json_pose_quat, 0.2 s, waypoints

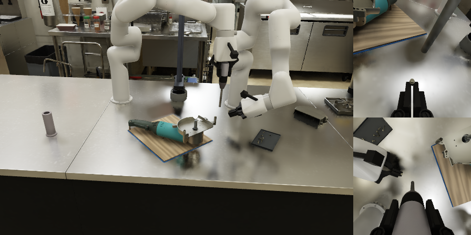R 299 210 280, 17 6 -98, 31 -95 0, 37. L 309 278 78, -14 -88 -46, -95 -1 31, 2. Camera 1468 48 674, -88 -3 -48, -5 100 3
{"right": {"position": [0.299, 0.210, 0.280], "rotation": [0.016, -0.983, -0.157, -0.089], "gripper": 0.037}, "left": {"position": [0.309, 0.278, 0.078], "rotation": [0.449, 0.659, -0.543, 0.263], "gripper": 0.002}}

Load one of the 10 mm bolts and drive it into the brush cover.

{"right": {"position": [0.299, 0.209, 0.281], "rotation": [0.019, -0.984, -0.154, -0.089], "gripper": 0.000}, "left": {"position": [0.298, 0.240, 0.079], "rotation": [0.471, 0.657, -0.527, 0.263], "gripper": 0.000}}
